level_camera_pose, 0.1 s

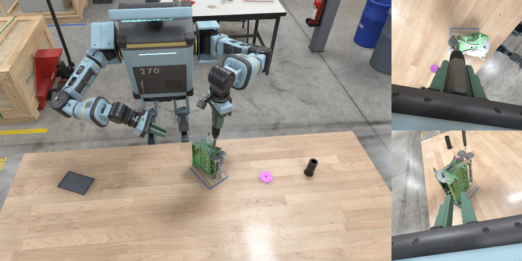R -145 920 873, 86 50 -7, -8 0 -100, 16. L 79 790 806, -3 100 0, -42 -1 91, 31. Base. Camera 1191, 0 72 69, 100 0 0
R464730468586550493492500400016 L520698451497600500458499591031 B500500500

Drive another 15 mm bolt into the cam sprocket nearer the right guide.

L521700451500600500458500591000
